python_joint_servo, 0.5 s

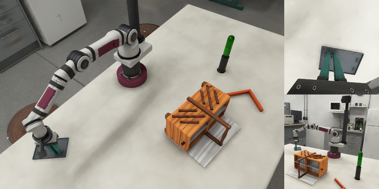R joints 85 72 43 -22 76 115, 42 -557 15, -1 0 -100, -66 -75 0, 10. Camera 645 -603 921, -44 45 -78, 77 64 -6
arm.servo_j([1.491, 1.261, 0.757, -0.377, 1.333, 2.007])
arm.gripper.move(0.010)

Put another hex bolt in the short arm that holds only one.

arm.servo_j([1.491, 1.267, 0.750, -0.377, 1.334, 2.007])
arm.gripper.move(0.006)
